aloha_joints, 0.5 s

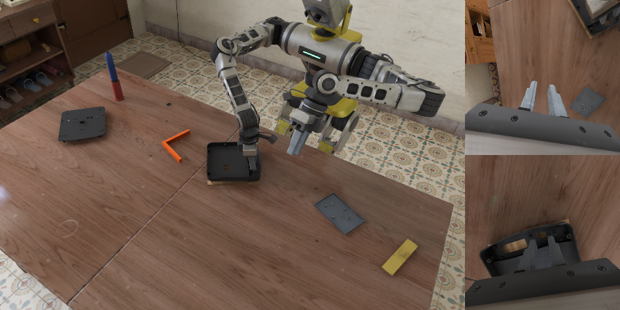R joints 95 5 -117 73 -68 63 112, 462 26 805, -8 11 -99, 78 63 1, 23. L joints 112 50 -94 102 -97 81 -41, 530 224 1050, 49 0 -87, -87 6 -49, 23. Torso joints 351. Base. Camera 1199 577 1748, -53 -47 -70, -67 74 1
[1.952, 0.878, -1.647, 1.788, -1.695, 1.411, -0.708, 0.21, 1.663, 0.081, -2.047, 1.281, -1.193, 1.092, 1.956, 0.21, 0.351, 0.000, 0.000, 0.000]

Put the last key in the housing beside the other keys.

[1.952, 0.878, -1.647, 1.788, -1.695, 1.411, -0.708, 0.21, 1.672, 0.081, -2.041, 1.281, -1.186, 1.103, 1.955, 0.21, 0.351, 0.000, 0.000, 0.000]
